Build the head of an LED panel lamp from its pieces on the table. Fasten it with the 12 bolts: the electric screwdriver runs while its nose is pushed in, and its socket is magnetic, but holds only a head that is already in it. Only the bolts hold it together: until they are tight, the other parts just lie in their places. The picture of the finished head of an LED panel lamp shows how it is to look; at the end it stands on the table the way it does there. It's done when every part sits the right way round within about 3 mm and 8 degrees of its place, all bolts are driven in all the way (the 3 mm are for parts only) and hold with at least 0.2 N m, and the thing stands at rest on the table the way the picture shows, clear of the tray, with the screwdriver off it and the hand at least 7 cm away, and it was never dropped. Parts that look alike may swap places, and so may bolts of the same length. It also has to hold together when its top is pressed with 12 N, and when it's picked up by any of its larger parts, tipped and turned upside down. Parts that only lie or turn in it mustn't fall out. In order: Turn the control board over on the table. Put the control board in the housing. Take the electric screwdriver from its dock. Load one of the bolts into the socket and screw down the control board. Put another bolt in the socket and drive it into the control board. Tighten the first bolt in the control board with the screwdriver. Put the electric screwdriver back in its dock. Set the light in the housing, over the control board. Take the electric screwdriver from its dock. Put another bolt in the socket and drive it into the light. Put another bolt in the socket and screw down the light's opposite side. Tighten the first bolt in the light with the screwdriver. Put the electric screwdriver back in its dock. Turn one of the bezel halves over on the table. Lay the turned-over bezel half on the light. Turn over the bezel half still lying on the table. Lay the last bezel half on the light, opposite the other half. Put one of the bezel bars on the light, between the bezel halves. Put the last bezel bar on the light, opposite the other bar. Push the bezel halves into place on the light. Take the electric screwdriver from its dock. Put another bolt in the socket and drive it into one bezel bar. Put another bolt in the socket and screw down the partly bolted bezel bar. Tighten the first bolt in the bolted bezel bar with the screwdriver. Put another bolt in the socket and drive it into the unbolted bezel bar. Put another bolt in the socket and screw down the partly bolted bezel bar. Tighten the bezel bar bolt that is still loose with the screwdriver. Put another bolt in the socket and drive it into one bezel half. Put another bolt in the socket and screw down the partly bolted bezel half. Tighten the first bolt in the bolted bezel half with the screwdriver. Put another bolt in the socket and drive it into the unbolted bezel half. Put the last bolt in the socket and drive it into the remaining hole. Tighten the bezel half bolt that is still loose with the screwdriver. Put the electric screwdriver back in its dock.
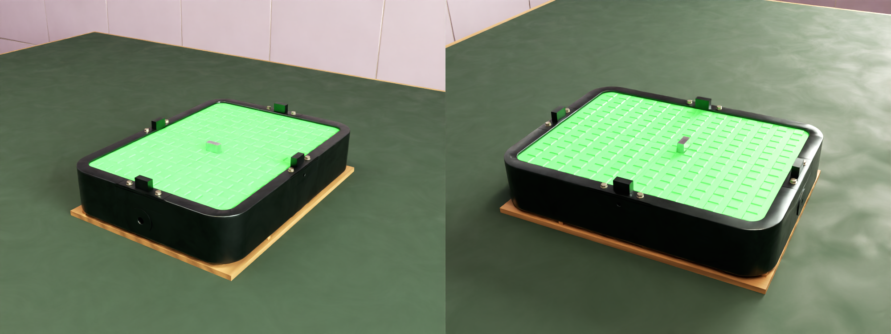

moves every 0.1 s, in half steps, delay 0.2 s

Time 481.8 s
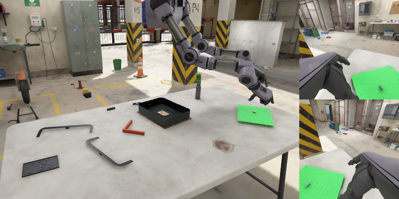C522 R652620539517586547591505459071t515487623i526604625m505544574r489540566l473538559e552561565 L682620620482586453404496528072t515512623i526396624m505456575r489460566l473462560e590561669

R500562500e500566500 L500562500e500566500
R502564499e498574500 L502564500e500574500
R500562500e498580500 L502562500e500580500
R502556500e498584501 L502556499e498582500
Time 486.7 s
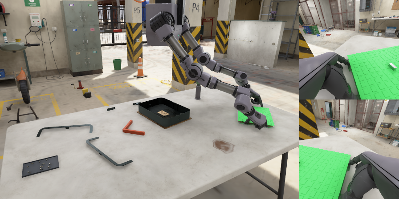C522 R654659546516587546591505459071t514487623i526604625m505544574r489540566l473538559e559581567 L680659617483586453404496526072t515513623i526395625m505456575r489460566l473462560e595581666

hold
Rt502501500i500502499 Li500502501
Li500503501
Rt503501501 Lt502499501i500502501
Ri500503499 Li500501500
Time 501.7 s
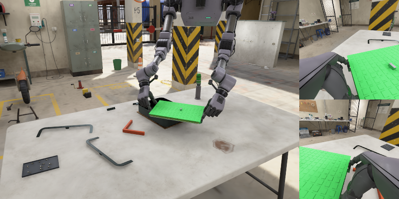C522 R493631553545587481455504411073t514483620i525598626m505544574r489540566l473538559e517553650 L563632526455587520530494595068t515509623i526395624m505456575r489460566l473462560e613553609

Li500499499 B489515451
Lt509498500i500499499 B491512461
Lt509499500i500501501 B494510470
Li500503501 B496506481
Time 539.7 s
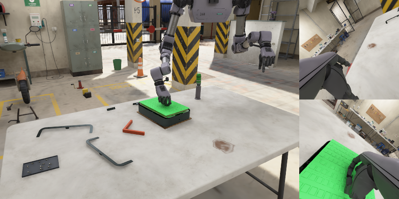C522 R517641579496600504548505412000t516538608i522555609m505545563r488543556l472540550e523562671 L671583591499600491515509598069t515512623i525400626m505456575r489460566l473462560e668564694

R500494498
hold
hold
R498496500502502500500
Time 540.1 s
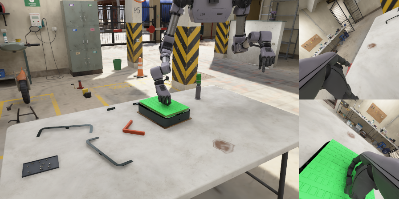C522 R517641579496600505548506412000t516538608i522555609m505545563r488543556l472540550e523562670 L671583591499600491515509598069t515512623i525400626m505456575r489460566l473462560e668564694

hold
R500498500
R500498500500500500500
hold
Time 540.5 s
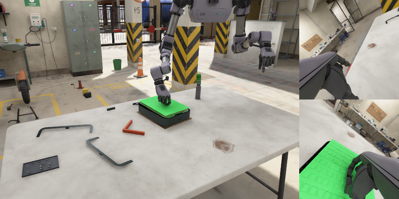C522 R517640579496600506547507412000t516538608i522555609m505545563r488543556l472540550e523562670 L671583591499600491515509598069t515512623i525400626m505456575r489460566l473462560e668564694

R498496500
hold
hold
hold
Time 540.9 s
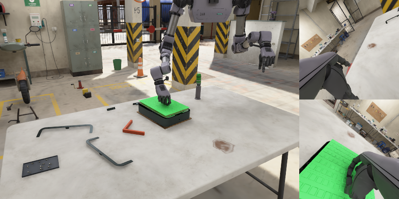C522 R517640580496600506547507412000t516538608i522555609m505545563r488543556l472540550e523562671 L671583591499600491515509598069t515512623i525400626m505456575r489460566l473462560e668564694

Ri499482485
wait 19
Rt504518490
hold
hold
hold
hold
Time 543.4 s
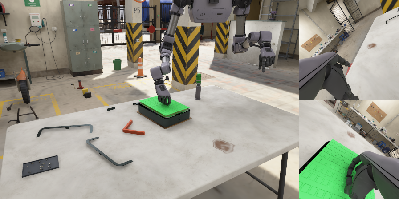C522 R517641580496600506547507412000t516538608i522555609m505545563r488543556l472540550e523562671 L671583591499600491515509598069t515512623i525400626m505456575r489460566l473462560e668564694

hold
hold
hold
hold
hold
hold
hold
Ri499481484
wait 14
R498498500
hold
R498500500500502500500
hold
R500500500500500498500
hold
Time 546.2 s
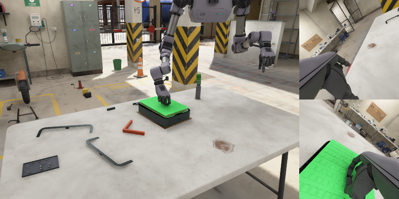C522 R517641580496600505546506411000t516538608i522555609m505545563r488543556l472540550e523562671 L671583591499600491515509598069t515512623i525400626m505456575r489460566l473462560e668564694

R498498500500500500500
hold
R500500500500500502500
R500500498
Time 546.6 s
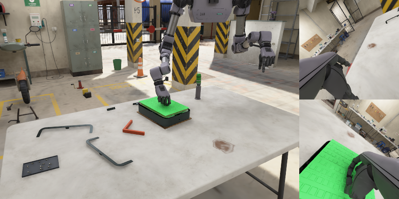C522 R517641580497600505546506411000t516538608i522555609m505545563r488543556l472540550e522562671 L671583591499600491515509598069t515512623i525400626m505456575r489460566l473462560e668564694

R500500498500500502500
R500500498
R500502500500500502500
hold
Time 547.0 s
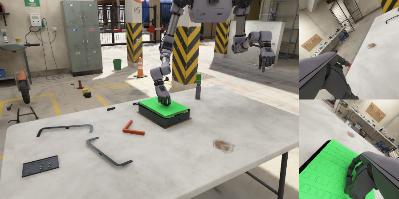C522 R517642580496600504546506411000t516538608i522555609m505545563r488543556l472540550e523562671 L671583591499600491515509598069t515512623i525400626m505456575r489460566l473462560e668564694

R500498502
R501496502
hold
R502498500
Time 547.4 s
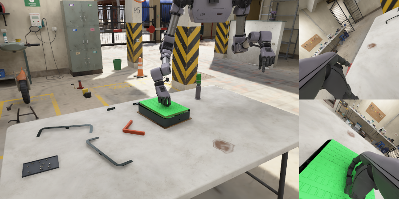C522 R517643580495600504546506411000t516538608i522555609m505545563r488543556l472540550e523562671 L671583591499600491515509598069t515512623i525400626m505456575r489460566l473462560e668564694

hold
R500500500
hold
R500500498502500499500
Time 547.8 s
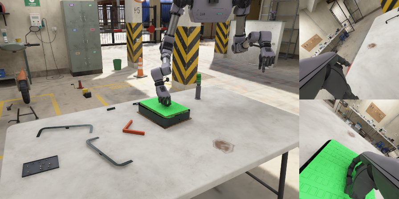C522 R517643580495600504546506411000t516538608i522555609m505545563r488543556l472540550e524562671 L671583591499600491515509598069t515512623i525400626m505456575r489460566l473462560e668564694

R500500498
R500502500
R500502500500500498500
R500502500
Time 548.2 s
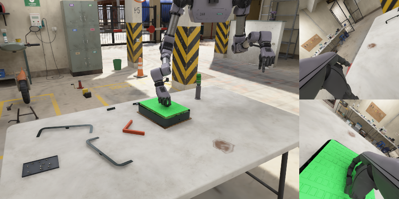C522 R517644580496600505546506412000t516538608i522555609m505545563r488543556l472540550e524562670 L671583591499600491515509598069t515512623i525400626m505456575r489460566l473462560e668564694

R498502500502500499500
hold
R500500500
R500500498
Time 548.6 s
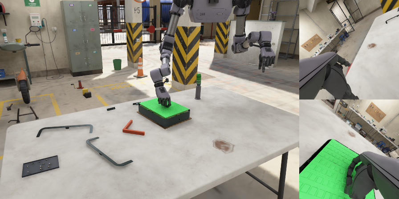C522 R517645580498600506546506412000t516538608i522555609m505545563r488543556l472540550e523562669 L671583591499600491515509598069t515512623i525400626m505456575r489460566l473462560e668564694

R499500498
R499500498502500499500
R497500497
R497498497500500500500
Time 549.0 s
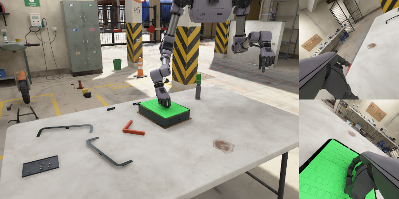C522 R517645580498600506546506412000t516538608i522555609m505545563r488543556l472540550e523562668 L671583591499600491515509598069t515512623i525400626m505456575r489460566l473462560e668564694

R497496497
hold
R497494497500500502500
hold
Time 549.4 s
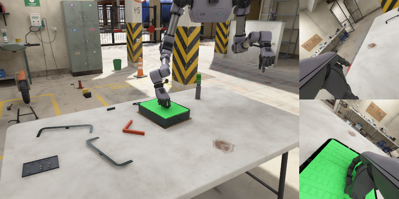C522 R517646580499600506546506412000t516538608i522555609m505545563r488543556l472540550e523562668 L671583591499600491515509598069t515512623i525400626m505456575r489460566l473462560e668564694

R497496497500500502500
hold
R499496498
hold
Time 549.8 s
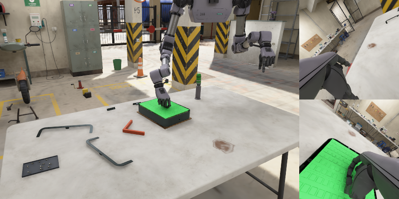C522 R517646580498600506546506412000t516538608i522555609m505545563r488543556l472540550e523562668 L671583591499600491515509598069t515512623i525400626m505456575r489460566l473462560e668564694

hold
R498496500i499481483
hold
hold
Rt505518490
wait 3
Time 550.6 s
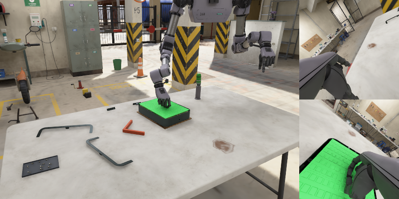C522 R517646580498600506546506412000t516538608i522555609m505545563r488543556l472540550e523562669 L671583591499600491515509598069t515512623i525400626m505456575r489460566l473462560e668564694

Rt504518490
hold
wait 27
B498497504
B495494509
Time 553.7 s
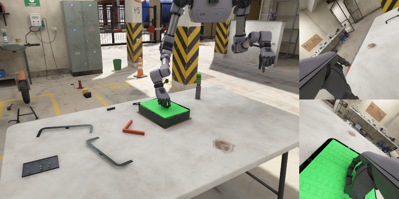C522 R517645580498600506546506412000t516538608i522555609m505545563r488543556l472540550e523562669 L671583591499600491515509598069t515512623i525400626m505456575r489460566l473462560e668564694

B494494510
hold
hold
hold
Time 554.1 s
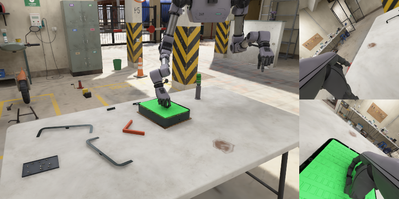C522 R517646580497600506548506413000t516538608i522555609m505545563r488543556l472540550e522562669 L671584595499600491513509599069t515512623i525400626m505456575r489460566l473462560e666564698

hold
hold
hold
hold
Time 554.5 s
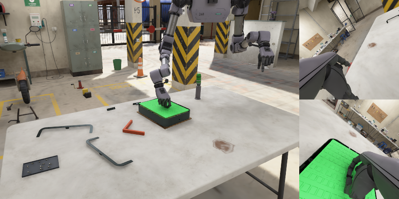C522 R517645580497600506548506413000t516538608i522555609m505545563r488543556l472540550e522562669 L671583594499600491513509599069t515512623i525400626m505456575r489460566l473462560e666564698

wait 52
B501502498
B502503496
Rt503518490
hold
hold
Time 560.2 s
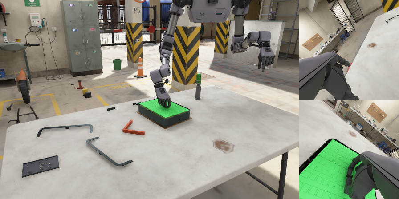C522 R517645580498600505547506412000t516538608i522555609m505545563r488543556l472540550e523562669 L672583593499600491514509599069t515512623i525400626m505456575r489460566l473462560e667564697

hold
hold
hold
hold
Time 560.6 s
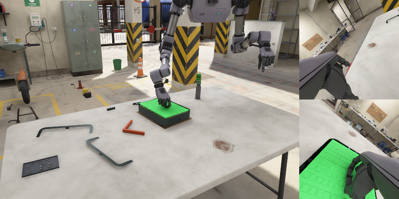C522 R517645580498600506547506412000t516538608i522555609m505545563r488543556l472540550e523562669 L671583593499600491514509599069t515512623i525400626m505456575r489460566l473462560e667564697

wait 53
B500501499
B501502498
hold
hold
hold
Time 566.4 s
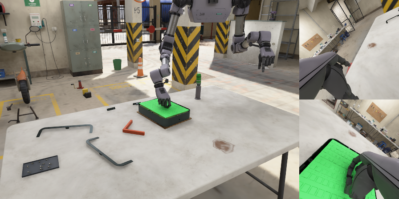C522 R517645580498600505547506412000t516538608i522555609m505545563r488543556l472540550e523562669 L672583593499600491514509599069t515512623i525400626m505456575r489460566l473462560e667564696

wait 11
Rt505518490
hold
hold
hold
hold
hold
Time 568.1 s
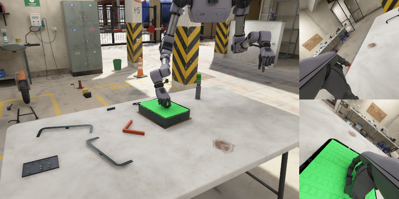C522 R517645580498600506547506412000t516538608i522555609m505545563r488543556l472540550e523562669 L672583593499600491514509599069t515512623i525400626m505456575r489460566l473462560e667564696

hold
hold
Rt504518490
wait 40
B502502497
B503504495
hold
hold
hold
hold
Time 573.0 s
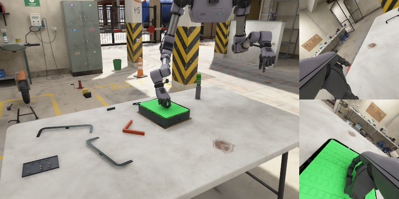C522 R518645580498600506546506412000t516538608i522555609m505545563r488543556l472540550e524562669 L672583591499600491515509598069t515512623i525400626m505456575r489460566l473462560e668564695

hold
hold
hold
hold
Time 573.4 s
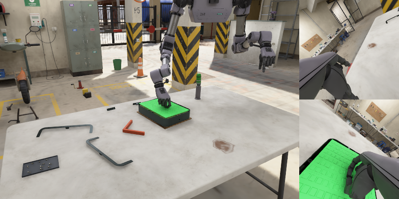C522 R517645580498600506546506412000t516538608i522555609m505545563r488543556l472540550e524562669 L672583592499600491515509598069t515512623i525400626m505456575r489460566l473462560e668564695

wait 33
Ri499481484
hold
hold
hold
hold
hold
hold
hold
hold
hold
hold
hold
hold
hold
hold
hold
hold
hold
hold
R500502500 L500506500
R500508500e500510500 L500510500e500510500
R500506500 L500510500
Rt505519490i499483487
R500504502t503520487i499485491
